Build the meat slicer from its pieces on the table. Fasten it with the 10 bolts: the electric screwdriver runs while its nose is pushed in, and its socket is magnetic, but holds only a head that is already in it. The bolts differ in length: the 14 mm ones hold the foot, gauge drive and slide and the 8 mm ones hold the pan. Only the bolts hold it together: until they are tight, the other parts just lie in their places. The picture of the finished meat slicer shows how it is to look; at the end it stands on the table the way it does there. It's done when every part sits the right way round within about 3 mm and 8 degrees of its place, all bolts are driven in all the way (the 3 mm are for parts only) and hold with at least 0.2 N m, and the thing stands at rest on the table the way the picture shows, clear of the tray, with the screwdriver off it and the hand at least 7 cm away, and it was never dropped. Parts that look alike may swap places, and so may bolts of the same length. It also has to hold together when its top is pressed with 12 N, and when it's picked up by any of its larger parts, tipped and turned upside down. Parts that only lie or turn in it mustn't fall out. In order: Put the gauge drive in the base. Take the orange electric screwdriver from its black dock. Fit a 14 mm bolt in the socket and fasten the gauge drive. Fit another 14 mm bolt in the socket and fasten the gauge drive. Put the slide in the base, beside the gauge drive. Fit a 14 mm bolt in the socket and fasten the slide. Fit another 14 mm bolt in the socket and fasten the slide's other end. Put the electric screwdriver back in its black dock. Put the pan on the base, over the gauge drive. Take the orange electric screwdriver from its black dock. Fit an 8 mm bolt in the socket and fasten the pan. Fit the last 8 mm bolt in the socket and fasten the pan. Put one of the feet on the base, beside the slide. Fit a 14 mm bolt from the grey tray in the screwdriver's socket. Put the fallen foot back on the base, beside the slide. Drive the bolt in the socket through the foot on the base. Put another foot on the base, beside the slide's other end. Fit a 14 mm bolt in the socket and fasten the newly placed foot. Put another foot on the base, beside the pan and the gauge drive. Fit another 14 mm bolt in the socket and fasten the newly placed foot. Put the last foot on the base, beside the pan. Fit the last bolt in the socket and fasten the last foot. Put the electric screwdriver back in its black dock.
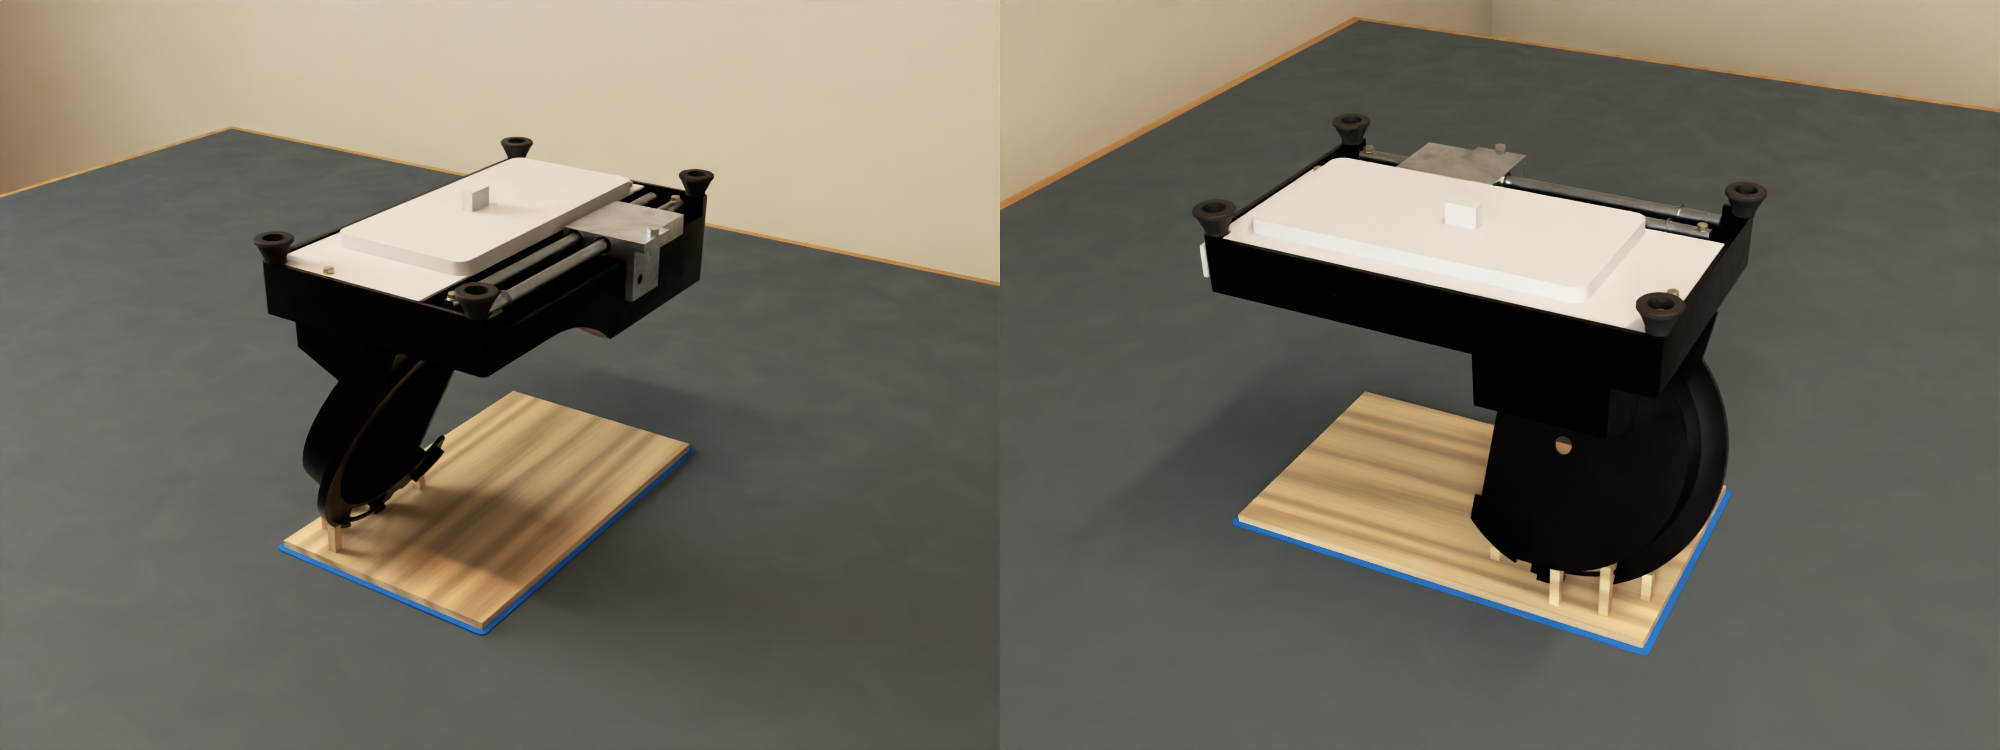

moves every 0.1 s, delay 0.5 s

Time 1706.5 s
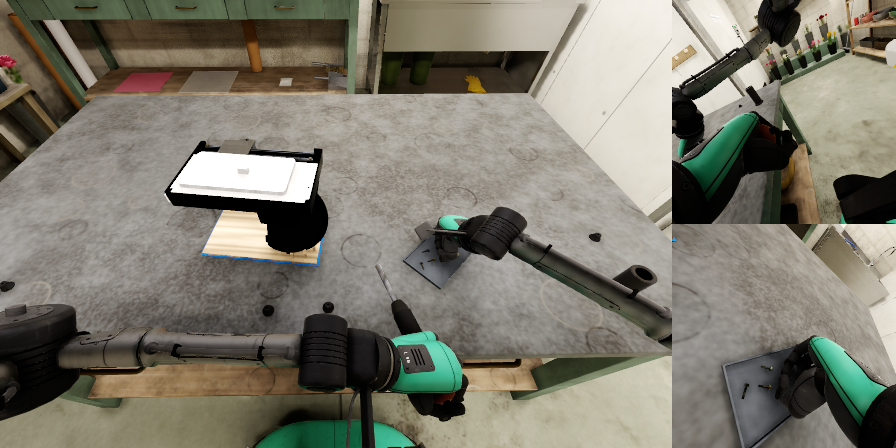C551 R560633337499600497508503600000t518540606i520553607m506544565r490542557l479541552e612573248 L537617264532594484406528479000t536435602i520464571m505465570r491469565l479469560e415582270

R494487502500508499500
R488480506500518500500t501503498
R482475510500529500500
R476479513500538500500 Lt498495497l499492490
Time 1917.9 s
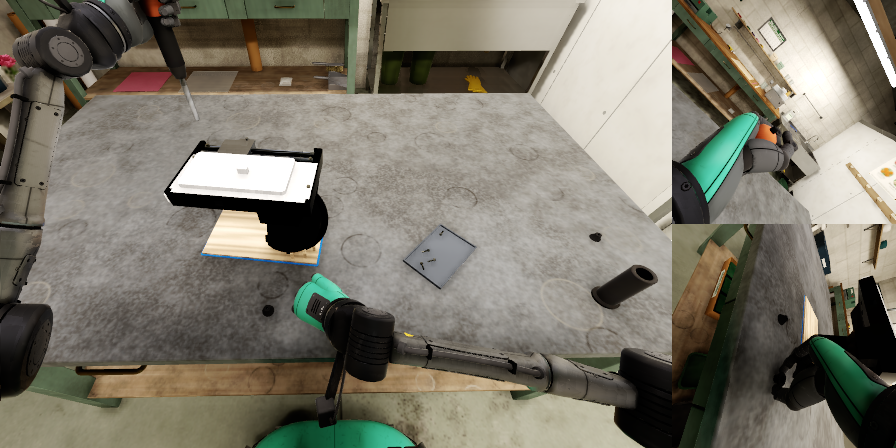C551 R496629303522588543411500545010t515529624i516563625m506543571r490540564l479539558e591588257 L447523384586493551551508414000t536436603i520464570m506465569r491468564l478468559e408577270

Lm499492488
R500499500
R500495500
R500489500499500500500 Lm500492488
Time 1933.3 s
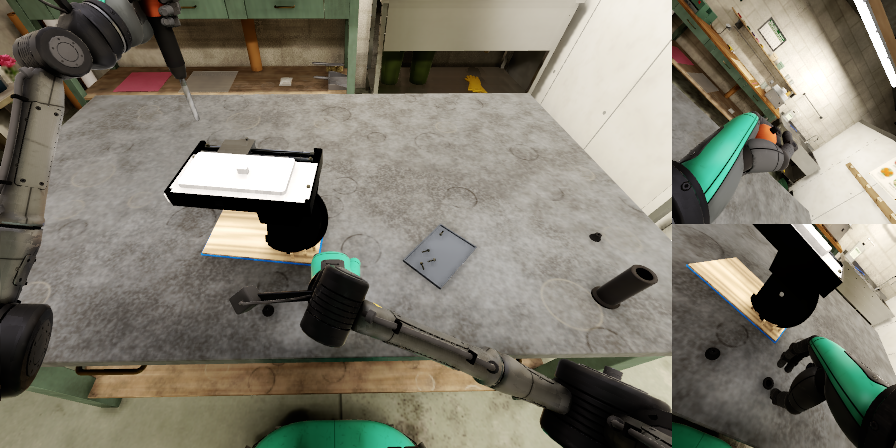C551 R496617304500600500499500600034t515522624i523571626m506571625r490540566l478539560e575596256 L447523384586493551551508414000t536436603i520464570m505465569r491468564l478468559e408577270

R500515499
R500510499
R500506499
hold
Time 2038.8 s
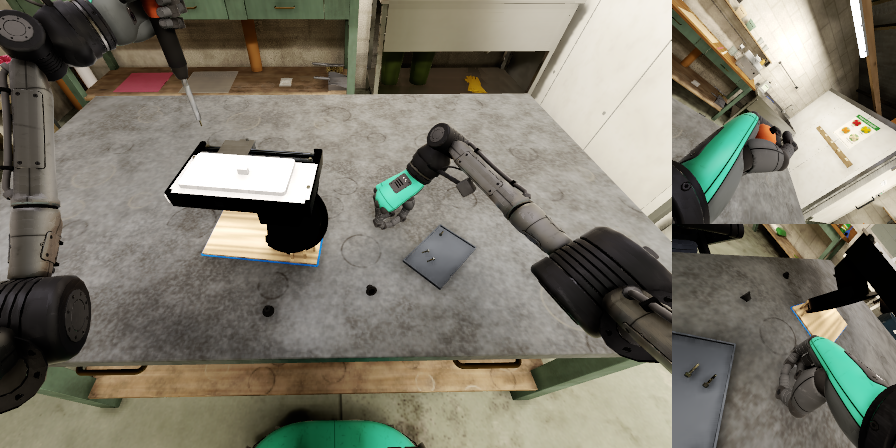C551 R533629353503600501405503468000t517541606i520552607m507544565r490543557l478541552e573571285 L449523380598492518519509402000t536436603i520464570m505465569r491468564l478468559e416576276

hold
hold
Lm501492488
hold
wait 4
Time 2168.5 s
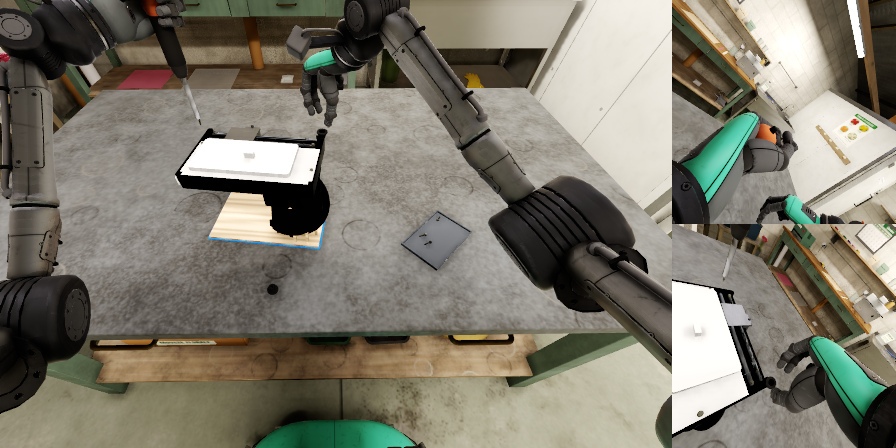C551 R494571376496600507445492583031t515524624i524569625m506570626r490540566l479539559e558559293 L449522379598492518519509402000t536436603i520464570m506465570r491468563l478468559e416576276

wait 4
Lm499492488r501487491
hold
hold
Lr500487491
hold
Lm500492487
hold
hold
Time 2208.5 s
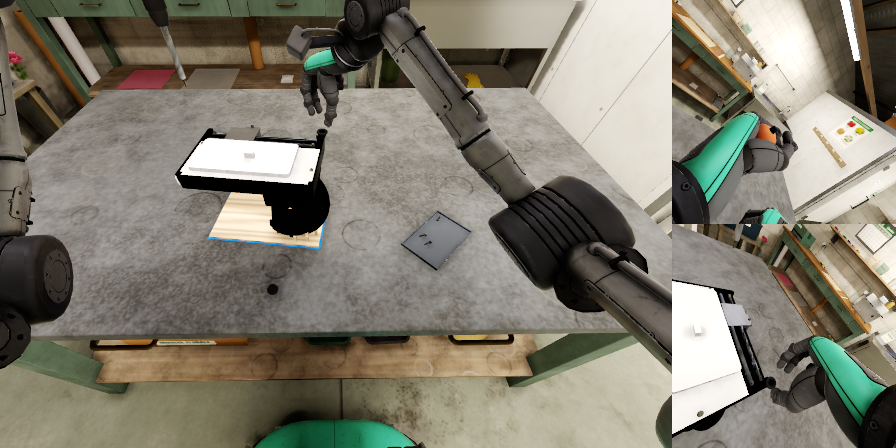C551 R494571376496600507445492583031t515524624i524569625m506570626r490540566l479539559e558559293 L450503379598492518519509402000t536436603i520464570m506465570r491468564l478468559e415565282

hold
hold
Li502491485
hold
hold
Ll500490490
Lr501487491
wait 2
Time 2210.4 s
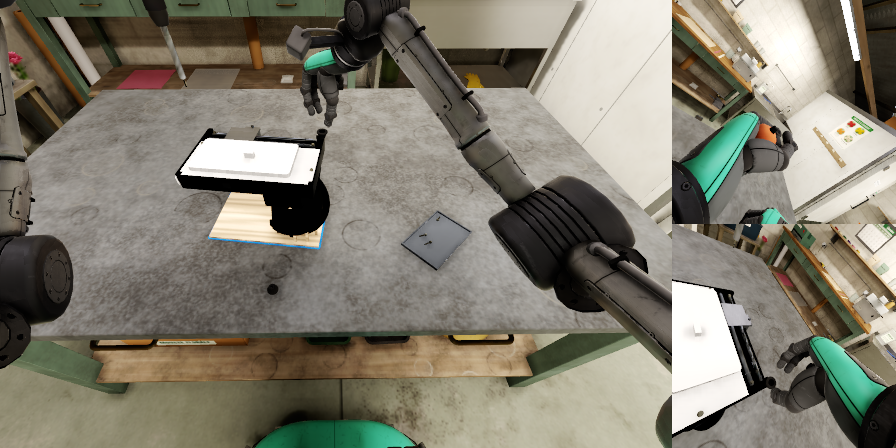C551 R494571376496600507445492583031t515524624i524569625m506570626r490540566l479539559e558559293 L450503379598492518519509402000t536437603i520464570m505465570r491468564l478468559e415565282

hold
hold
Lm500492488
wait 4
Lm501492487
hold
hold
Ll499490490
hold
Li501491485r500487491
hold
hold
hold
Lm500492487
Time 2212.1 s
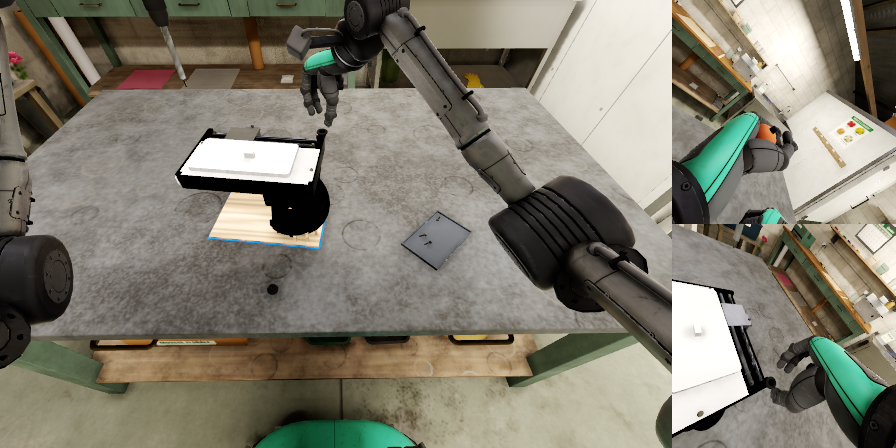C551 R494571376496600507445492583031t515524624i524569625m506570626r490540566l479539559e558559293 L450503379598492518519509402000t536437603i520464570m506465570r491468564l478468559e415565282

hold
hold
hold
Ll500490490
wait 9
Li502491485
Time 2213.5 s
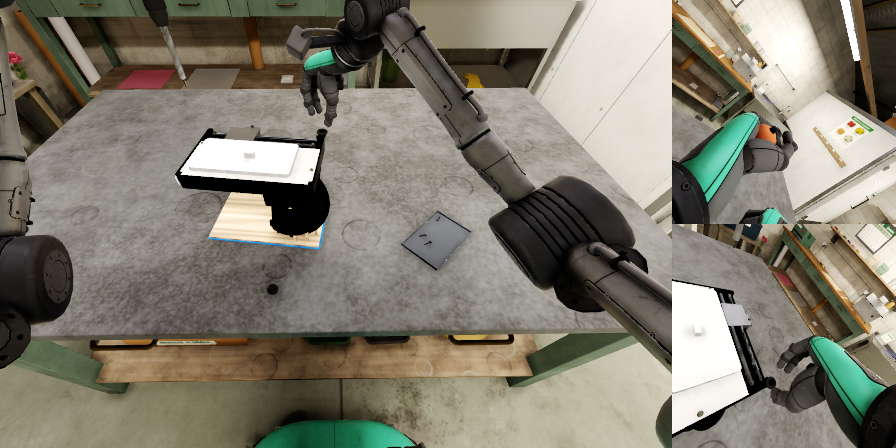C551 R494571376496600507445492583031t515524624i524569625m506570626r490540566l479539559e558559293 L450503379598492518519509402000t536436603i520464570m506465570r491468564l478468559e415565282

Lr500487492
Lm499492488
hold
hold
hold
hold
Lm500492487
hold
Lr500487491
hold
hold
Lm501492487
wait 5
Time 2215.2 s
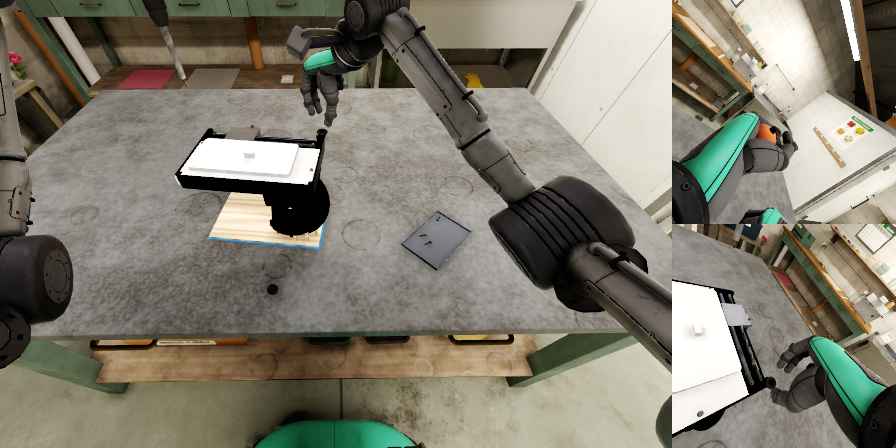C551 R494571376496600507445492583031t515524624i524569625m506570626r490540566l479539559e558559293 L450503379598492518519509402000t536436603i520464570m506465570r491468564l478468559e415565282

hold
hold
Lm500492487
hold
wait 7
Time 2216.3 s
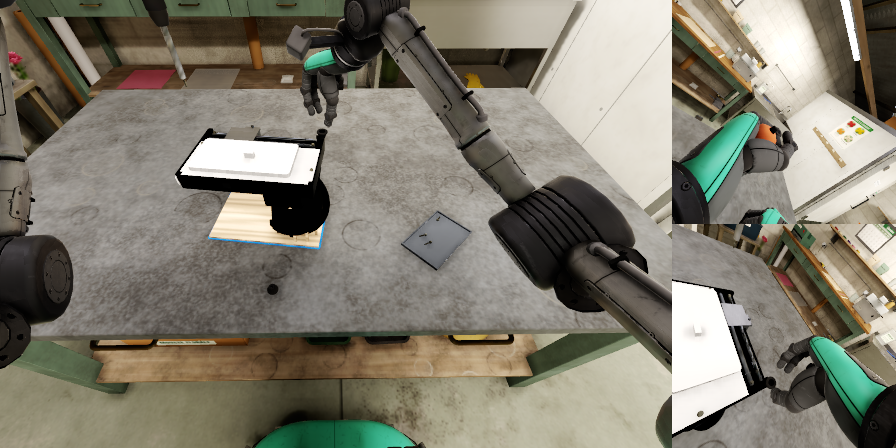C551 R494571376496600507445492583031t515524624i524569625m506570626r490540566l479539559e558559293 L450503379598492518519509402000t536436603i520464570m506465570r491468564l478468559e415565282

hold
hold
hold
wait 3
Lm499492487
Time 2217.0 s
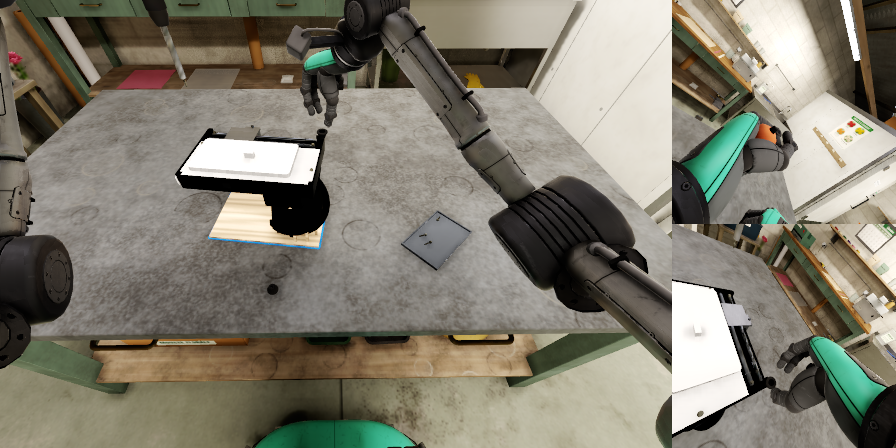C551 R494571376496600507445492583031t515524624i524569625m506570626r490540566l479539559e558559293 L450503379598492518519509402000t536436603i520464570m506465570r491468564l478468559e415565282

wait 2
L500493499
L500484500m500492487
L500472500
L500462499i501491484
L500462498
L499469498
L499481499
L500492499r500487490
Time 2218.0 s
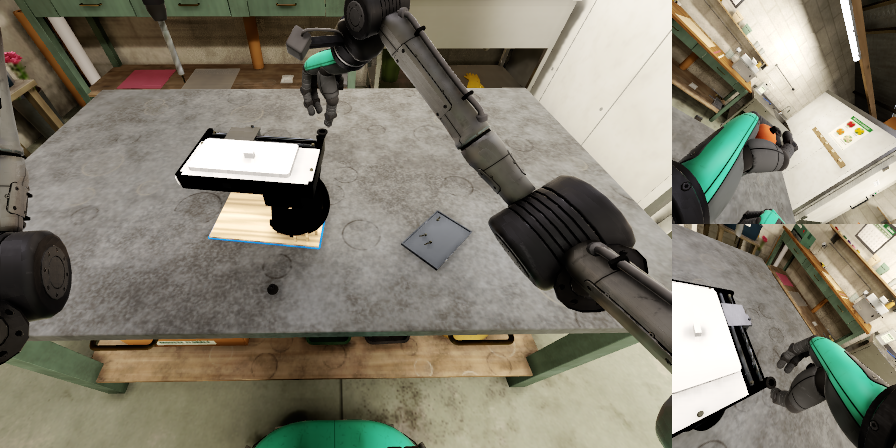C551 R494571376496600507445492583031t515524624i524569625m506570626r490540566l479539559e558559293 L450500380598492518519509402000t536436603i520464570m505465570r491468564l478468559e415563283

Lm501492487
hold
hold
L500498499i502491485
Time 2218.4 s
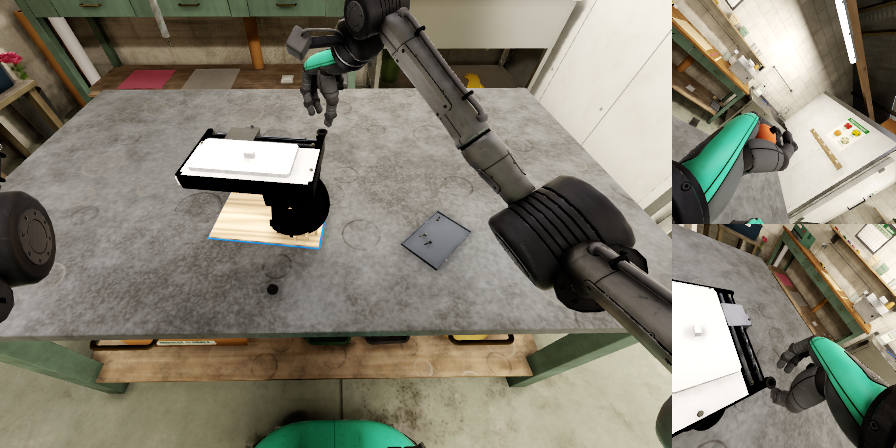C551 R494571376496600507445492583031t515524624i524569625m506570626r490540566l479539559e558559293 L449485379598492518518509402000t536436603i520464570m505465570r491468564l478468559e414552288

Lr500487491
hold
hold
hold
hold
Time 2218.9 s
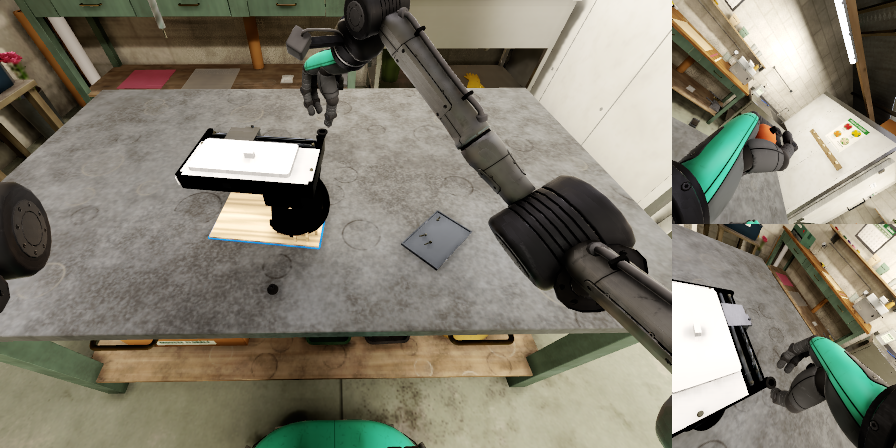C551 R494571376496600507445492583031t515524624i524569625m506570626r490540566l479539559e558559293 L449484379598492518519509402000t536436603i520464570m506465570r491468563l478468559e414552288

hold
Lm500492488
Ll500490489
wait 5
Lr500487492
hold
hold
Ll500490490
Lm499492488
hold
hold
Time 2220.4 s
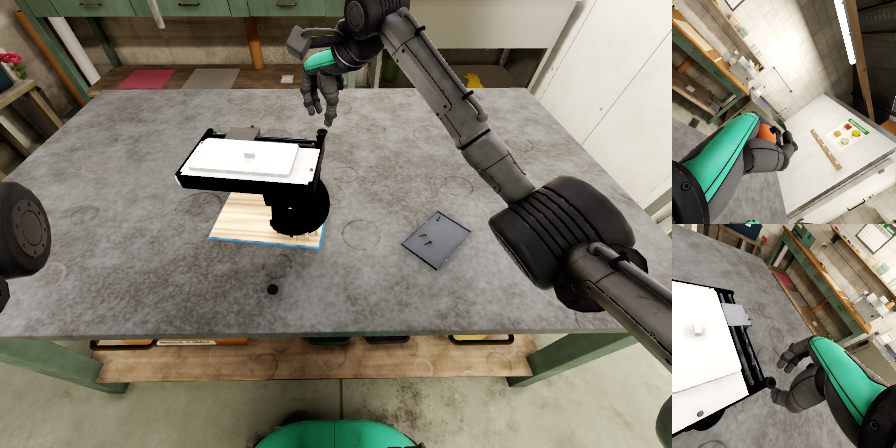C551 R494571376496600507445492583031t515524624i524569625m506570626r490540566l479539559e558559293 L449484380598492518519509402000t536437603i520464570m506465570r491468564l478468559e414552288

hold
hold
hold
Lm500492487
Lr500487491
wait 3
Lm501492488
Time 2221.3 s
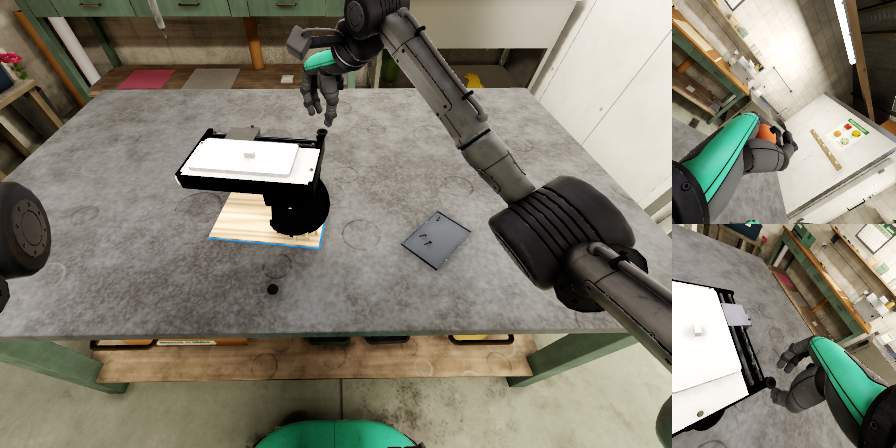C551 R494571376496600507445492583031t515524624i524569625m506570626r490540566l479539559e558559293 L449484380598492518519509402000t536437603i520464570m505465570r491468564l478468559e414552288

Li501490486
hold
hold
hold
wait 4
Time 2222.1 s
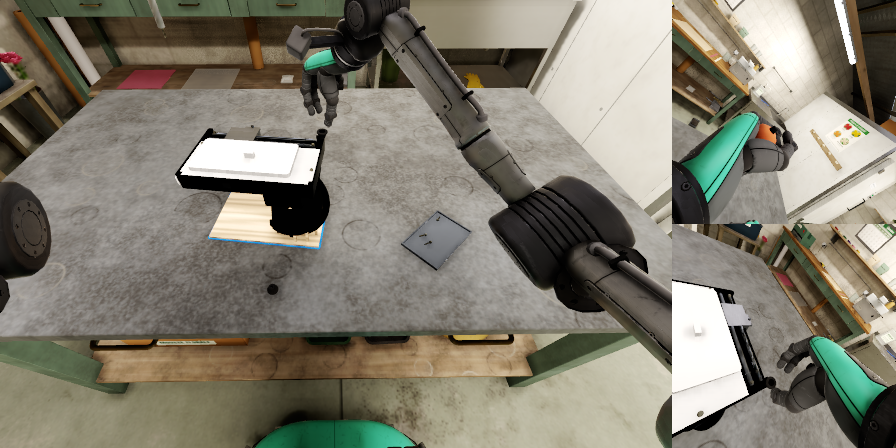C551 R494571376496600507445492583031t515524624i524569625m506570626r490540566l479539559e558559293 L449484380598492518519509402000t536436603i520464570m506465570r491468564l478468559e414552288

Lm500492487l499490490
hold
hold
Li502491485
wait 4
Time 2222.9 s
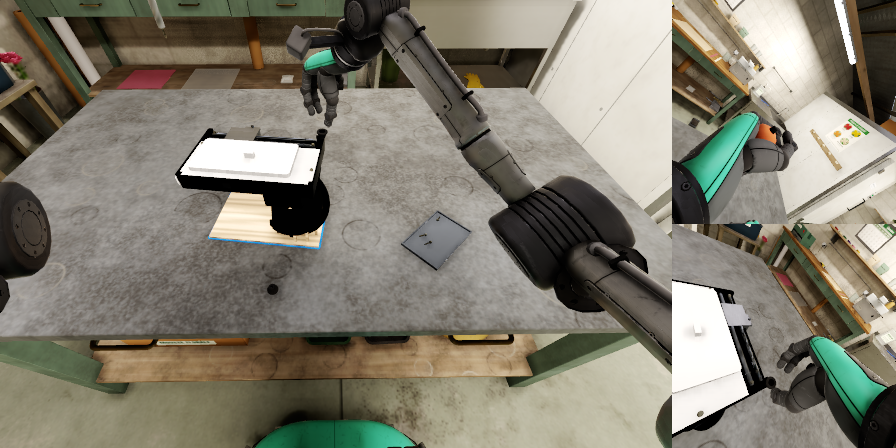C551 R494571376496600507445492583031t515524624i524569625m506570626r490540566l479539559e558559293 L449484380598492518519509402000t536436603i520464570m506465570r491468564l478468559e414552288

Ll500490490
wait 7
Lm499492488
hold
hold
hold
hold
Lm500492488
hold
hold
hold
hold
Lm501492487
hold
hold
hold
hold
hold
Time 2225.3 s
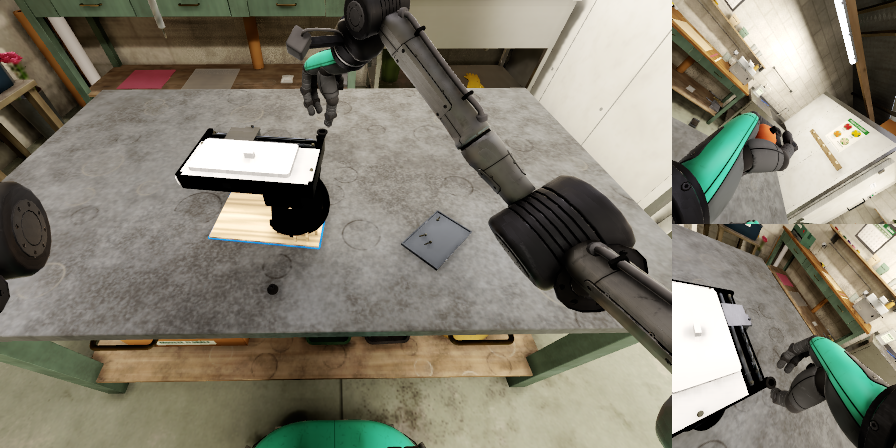C551 R494571376496600507445492583031t515524624i524569625m506570626r490540566l479539559e558559293 L449484380598492518519509402000t536436603i520464570m506465570r491468564l478468559e414552288

hold
hold
hold
hold
Lm500492487
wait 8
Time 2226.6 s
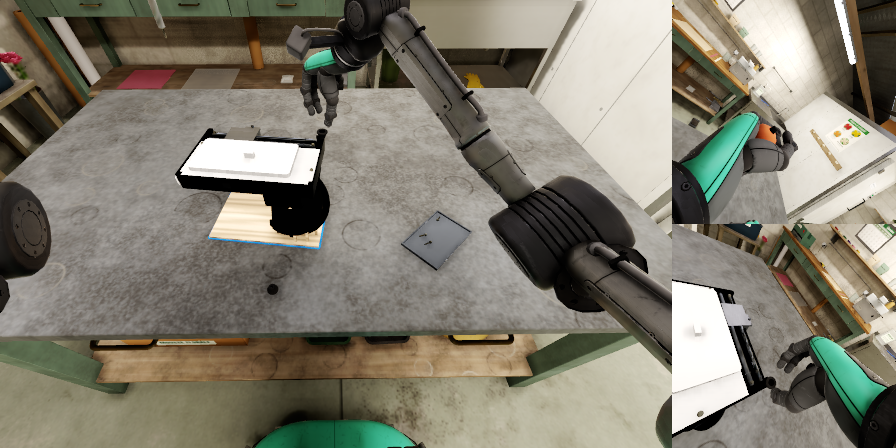C551 R494571376496600507445492583031t515524624i524569625m506570626r490540566l479539559e558559293 L449484380598492518519509402000t536436603i520464570m506465570r491468564l478468559e414552288

hold
Li501491485
Lm499492487
hold
hold
hold
hold
Lm500492487
hold
hold
hold
Li502491485
Lm501492487
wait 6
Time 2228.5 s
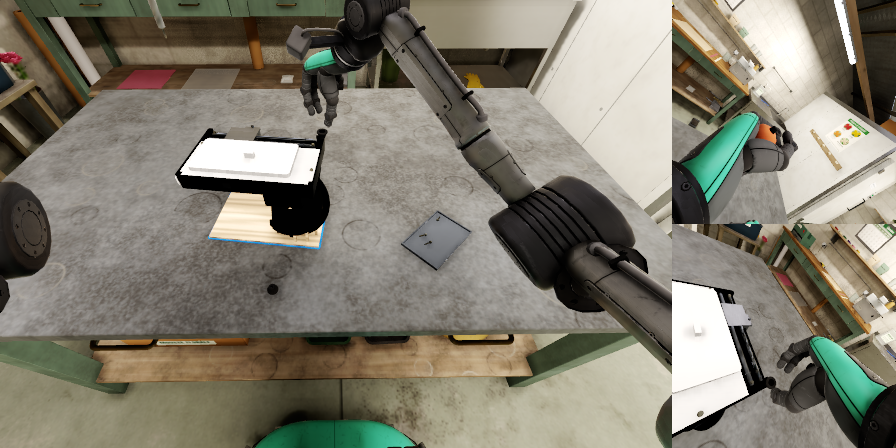C551 R494571376496600507445492583031t515524624i524569625m506570626r490540566l479539559e558559293 L449484380598492518519509402000t536436603i520464570m506465570r491468564l478468559e414552288

hold
hold
hold
Lm500492487
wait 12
Lm499492487
hold
hold
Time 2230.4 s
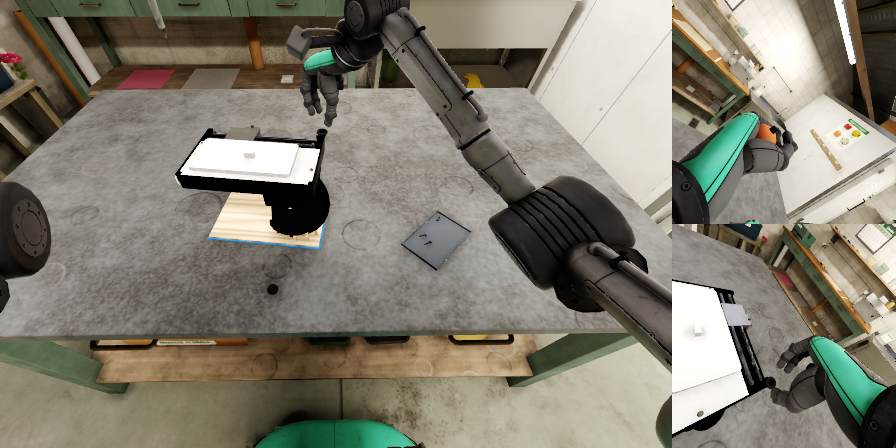C551 R494571376496600507445492583031t515524624i524569625m506570626r490540566l479539559e558559293 L449484380598492518519509402000t536436603i520464570m506465570r491468564l478468559e414552288

Li501491485
hold
Lm500492487
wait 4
Lm501492487
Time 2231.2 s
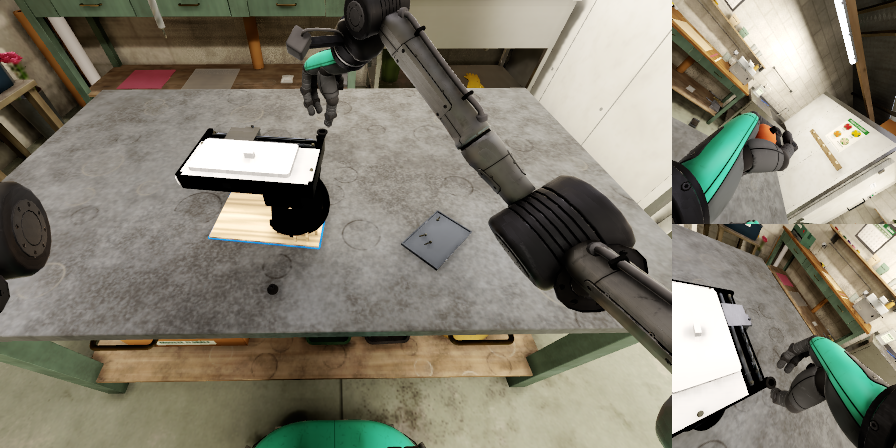C551 R494571376496600507445492583031t515524624i524569625m506570626r490540566l479539559e558559293 L449484380598492518519509402000t536436603i520464570m505465570r491468564l478468559e414552288

Li502491485l500490489
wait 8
Lm500492488
hold
hold
Ll500490490
